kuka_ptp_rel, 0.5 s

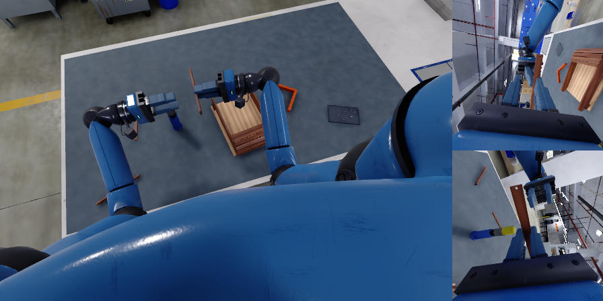R joints 7 8 102 78 -89 24, 523 -52 317, 21 96 -19, 12 17 98, 15. L joints 6 10 97 92 -96 17, 489 34 346, 0 -100 0, 0 0 -100, 30. Torso joints 740. Base. Camera 84 -16 880, 35 -10 -93, -28 -96 0

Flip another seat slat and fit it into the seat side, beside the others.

R: PTP_REL {A1 0.84, A2 0.59, A3 4.64, A4 -30.34, A5 -12.65, A6 19.06}
R: GRIP(8.3)
L: PTP_REL {A1 2.08, A2 0.95, A3 2.70, A4 1.09, A5 -1.83, A6 3.75}
